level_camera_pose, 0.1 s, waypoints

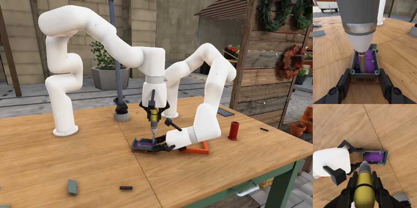R -1 297 694, 1 100 1, -99 0 11, 31. L 22 442 696, -92 38 10, 11 0 99, 61. Camera 480, 1 33 94, 100 -3 0
R500574423501600501401500511031 L505611424408538510511500599061

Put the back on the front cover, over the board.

R500573424501600500400501507000 L505611424408537510511500599052
